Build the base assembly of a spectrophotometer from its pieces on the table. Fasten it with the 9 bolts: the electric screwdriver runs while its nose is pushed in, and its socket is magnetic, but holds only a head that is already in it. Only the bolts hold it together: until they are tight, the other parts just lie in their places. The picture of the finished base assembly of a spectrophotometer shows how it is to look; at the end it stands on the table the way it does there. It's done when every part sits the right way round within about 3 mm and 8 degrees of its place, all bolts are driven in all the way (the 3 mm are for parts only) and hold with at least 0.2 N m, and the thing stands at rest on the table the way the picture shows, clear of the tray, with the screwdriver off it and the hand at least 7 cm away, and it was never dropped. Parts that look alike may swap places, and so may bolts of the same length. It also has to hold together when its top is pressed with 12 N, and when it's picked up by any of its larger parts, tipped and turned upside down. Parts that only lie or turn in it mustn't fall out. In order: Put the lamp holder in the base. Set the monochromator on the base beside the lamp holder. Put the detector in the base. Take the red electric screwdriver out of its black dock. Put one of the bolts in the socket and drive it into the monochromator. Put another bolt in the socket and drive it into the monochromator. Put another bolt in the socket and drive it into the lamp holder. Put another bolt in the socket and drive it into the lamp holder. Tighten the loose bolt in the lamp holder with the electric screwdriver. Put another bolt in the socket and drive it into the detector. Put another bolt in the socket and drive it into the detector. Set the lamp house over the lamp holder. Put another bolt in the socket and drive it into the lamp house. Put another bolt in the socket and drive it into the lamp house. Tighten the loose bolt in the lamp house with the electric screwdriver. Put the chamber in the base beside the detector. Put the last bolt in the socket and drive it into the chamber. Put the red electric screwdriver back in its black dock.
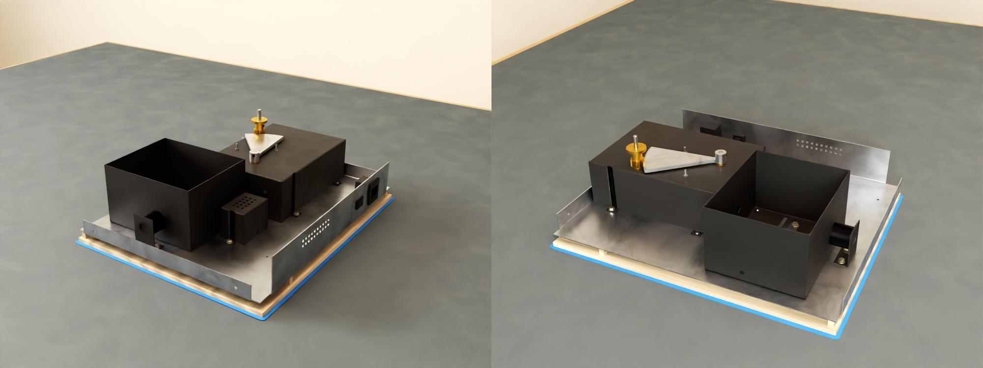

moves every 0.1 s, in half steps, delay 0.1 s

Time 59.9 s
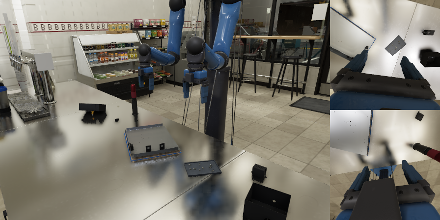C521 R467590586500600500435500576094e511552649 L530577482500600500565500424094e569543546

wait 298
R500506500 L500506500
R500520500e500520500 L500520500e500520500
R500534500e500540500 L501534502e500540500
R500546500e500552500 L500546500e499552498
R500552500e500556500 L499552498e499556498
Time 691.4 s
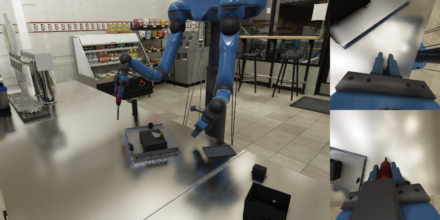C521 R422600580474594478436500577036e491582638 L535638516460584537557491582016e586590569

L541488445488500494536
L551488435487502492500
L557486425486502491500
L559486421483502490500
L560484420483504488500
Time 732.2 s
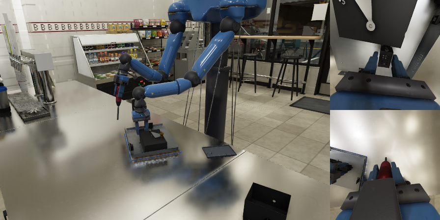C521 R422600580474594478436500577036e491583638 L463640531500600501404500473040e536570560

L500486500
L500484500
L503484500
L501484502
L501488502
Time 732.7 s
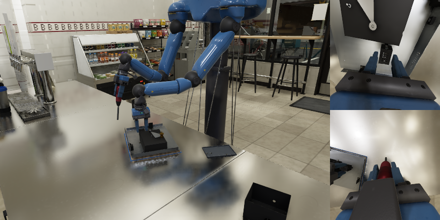C521 R422600580474594478436500577036e491583638 L463637531500600501404500473040e537570560

L500492500
hold
hold
hold
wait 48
L501492502
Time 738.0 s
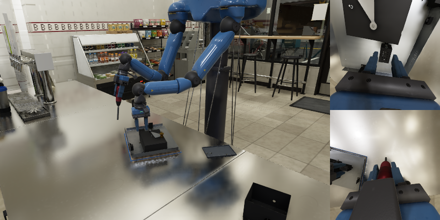C521 R422600580474594478436500577036e491583638 L462635531500600501404500473040e537570560

L503480500
L502472499
L502470499
L500478500
L500490500
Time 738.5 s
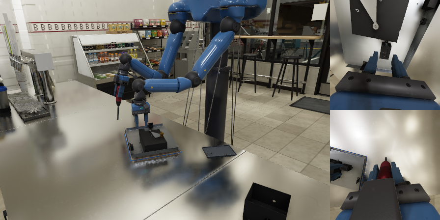C521 R422600580474594478436500577036e491583638 L463629531500600501404500473040e537571560

hold
hold
hold
R501494502 L501496502
R501486502e501490502 L501488502e501490502
R500472500e501474502 L501474502e501476502
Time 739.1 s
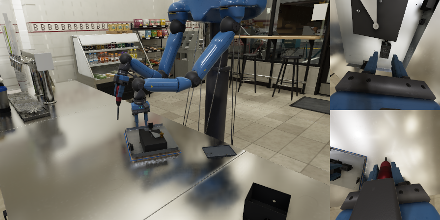C521 R422599580474594478436500577036e491582638 L463628531500600501404500473040e537570560

R503458500e501460502 L500460500e500460500
R503448500e501450502 L503452500e500450500
R501440502e501442502 L503442500e500442500
R501436502e502434503 L500438500e501434502
R500434500e504428505 L500436500e501426502
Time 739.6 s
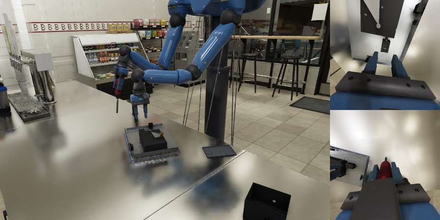C521 R422584580474594478436500577036e490569637 L462614531500600501404500473040e537558560

R500436500e506424505 L503440500e504422502
R502442499e510424510 L503446500e505422504
R502452499e513428510 L503454500e505424504
R501464502e514436512 L503464500e507434502
R501478502e512452513 L503480500e507448502
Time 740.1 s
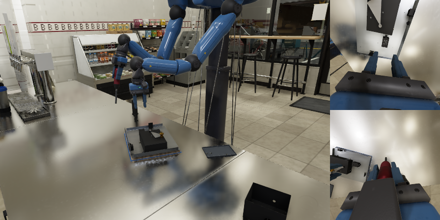C521 R422571580474594478436500577036e489559636 L462601531501600501404501473040e536547560

Re511470512 Le505468504
L501500502
hold
hold
hold
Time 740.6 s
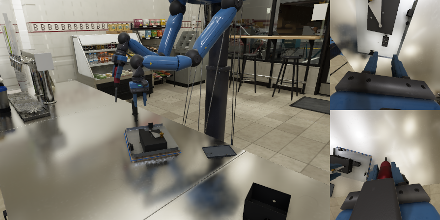C521 R422570580474594478436500577036e491553638 L462599531500600501404500473040e537541560

hold
B500507500
B500520500
R505496496498500501500 B501533499
R510494490 B501543499
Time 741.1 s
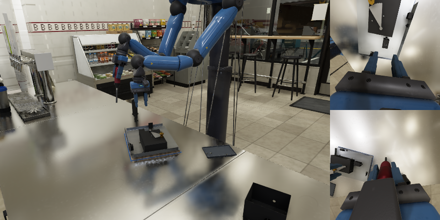C521 R426570575474594477436501577036e496553632 L466599526501600500404501473040e542541554

B501550500
B500554500
L503498500 B500553500
B501548499
B501540499
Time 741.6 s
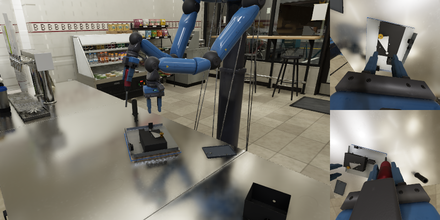C521 R446569551473594478436500577036e514553610 L486599502500600501404500473040e560541532

B500530500
R496498505 B500517500
hold
hold
hold
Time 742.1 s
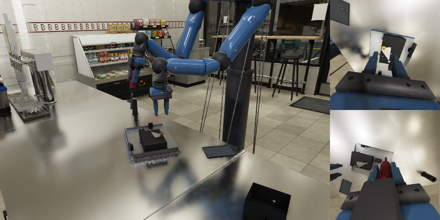C521 R451569545473594478436500577036e520553604 L491599496500600501404500473040e566541526

hold
hold
hold
hold
hold
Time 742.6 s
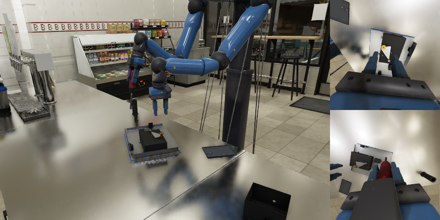C521 R451570545473594478436500577036e520553604 L491599496500600501404500473040e565541526

hold
hold
hold
hold
hold
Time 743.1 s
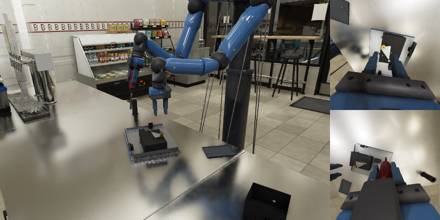C521 R450570546474594478436500577036e520553604 L491599497500600501404500473040e565541526

hold
hold
L507504500500502500500
L516510498500506500460
L530518493500510500500
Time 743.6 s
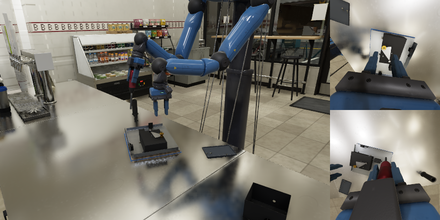C521 R450570546474594478436500577036e520553604 L492600496500600501403500475040e567542526

L543528491500512500500
L559540489500518500500
L572548486498522501500
L579554486498524501500
L582558486500526500500
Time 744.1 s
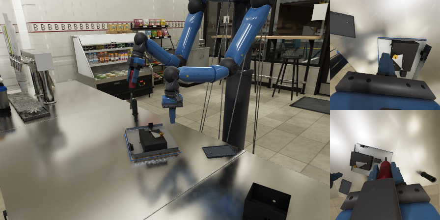C521 R450570546474594478436500577036e520553604 L509612493500600501400500493000e581551528

L583558488499528498500
L584560485497526500500
L584560485498526501500
L582558484500526500500
L580556483499526498500
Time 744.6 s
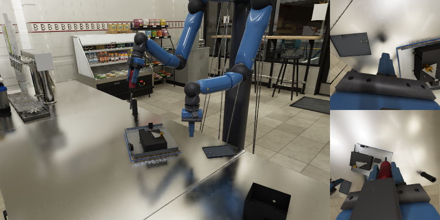C521 R450570546474594478436500577036e520553604 L530627489500600500401500517000e595557532

L576554486499524498500
L567548490500522500500
L556540491498518501500
L540528493497512500500
L526518495499508498500
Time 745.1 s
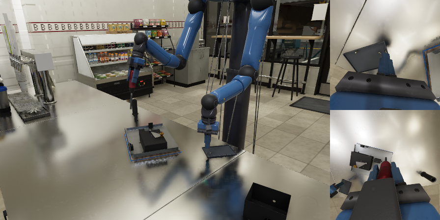C521 R450570546474594478436500577036e520553604 L548641486500600500407500537000e606560536

L513508498
hold
L502498499500500500500
hold
hold
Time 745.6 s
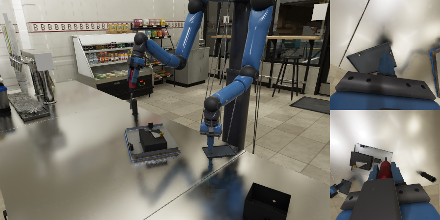C521 R450570546474594478436500577036e520553604 L550642485501600500408501539000e608560536

hold
hold
hold
hold
L501500502
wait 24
L500500500
L501508502
L503514500
L503518500
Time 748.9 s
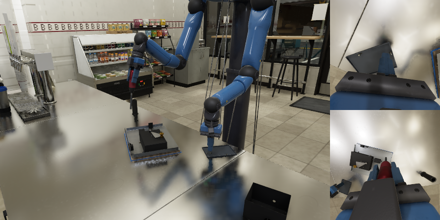C521 R450570546474594478436500577036e520553604 L551644485501600500408501539000e607560536

L503518500
L503514500
L500506500
L502502503
L505504506
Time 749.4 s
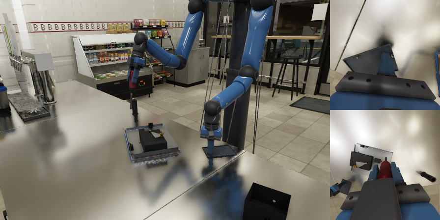C521 R450570546474594478436500577036e520553604 L551647485501600500408501539000e607560536

L506504511
L508502514
L509502516
L508504517
L508502517
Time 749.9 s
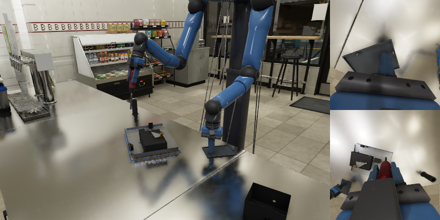C521 R451570546474594478436500577036e520553604 L552647488501600500408501539000e609561538

L508502517
L508502517
L506502515
L506502511
L503498508
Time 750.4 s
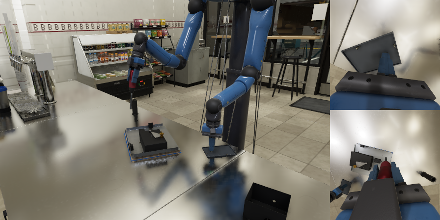C521 R450570546474594478436500577036e520553604 L554647492501600500408501539000e612561541

L502488503
L500480500
L500478500
L501482502
hold
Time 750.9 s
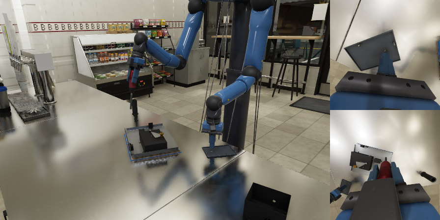C521 R450570546474594478436500577036e520553604 L554643493501600500408501539000e613562542

hold
hold
hold
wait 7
L500498500500496500500
L500496500500490500500
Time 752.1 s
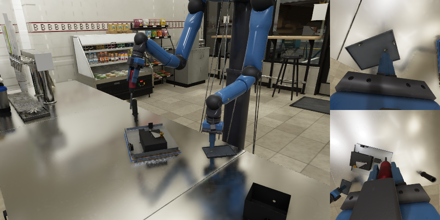C521 R450570546474594478436500577036e520553604 L554643493501600500408501539000e613562542

L498496501500480500514
L498494504500470500510
L495492504500460500500
L494492505500448500500
L494490505500440500500
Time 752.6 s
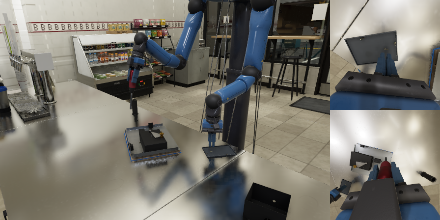C521 R450570546474594478436500577036e520553604 L553642493501600500401501516011e613562542

L495490506500438500500
L495496506500442500500
L495502504500448500500
L496506501500458500500
L497508502500470500500
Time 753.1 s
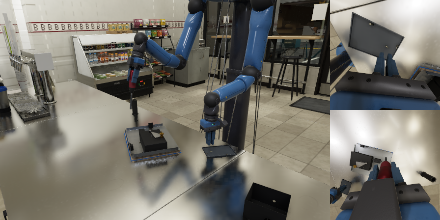C521 R450570546474594478436500577036e520553604 L551640494501600500409501458010e612561542

L500510503500482500500
L501510502500492500500
L500506500
L500502500
hold
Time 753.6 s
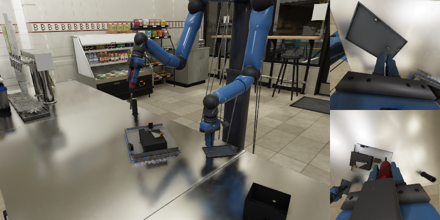C521 R450570546474594478436500577036e520553604 L551643495501600500415501447010e612561541

hold
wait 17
L500498500500496503500
L500498500501490504500
L499496498504482505500
L498492497505472506500
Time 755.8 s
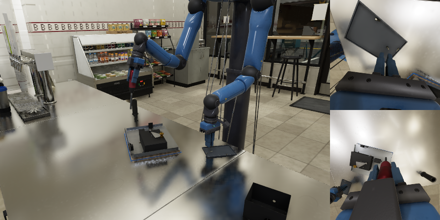C521 R450570546474594478436500577036e520553604 L551643494499600501418500443010e612561541

L495490494506462511500
L495490494508454514500
L494488492509450516500
L493488490511450514500
L496494491510454513500
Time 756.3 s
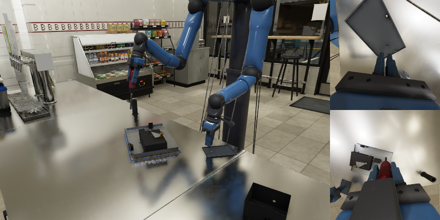C521 R450570546474594478436500577036e520553604 L549640493487599505444497418010e614562542

L497500492508460511500
L496504495507470510500
L498508497505480506500
L499510498502488503500
L500508500501494502500
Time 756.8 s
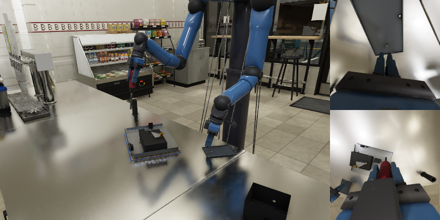C521 R450570546474594478436500577036e520553604 L548641491476597506474500403010e616562543

L500506500
hold
hold
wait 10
L501500502
L503504500
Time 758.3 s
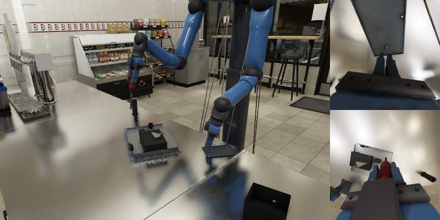C521 R450570546474594478436500577036e520553604 L548642491475597506477500403010e616562543

L503508500
L502512499
L502516499
L504516499
L503512500
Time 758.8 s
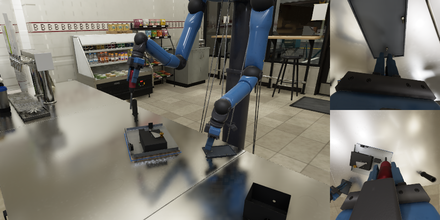C521 R450570546474594478436500577036e520553604 L548646491475597506477500403010e615562542

L502510499
L500508500
L500506500
L500504500
L502502499500500500490
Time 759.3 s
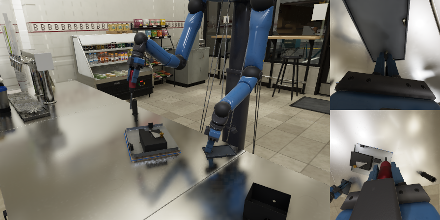C521 R450570546474594478436500577036e520553604 L549648491475597506477500403010e614562541

hold
hold
hold
L501502502
hold
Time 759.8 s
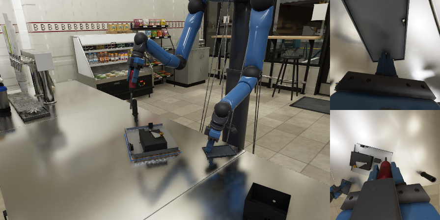C521 R450570546474594478436500577036e520553604 L549648491475597506477500403002e614562541

hold
hold
hold
hold
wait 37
R504498499 L501500502
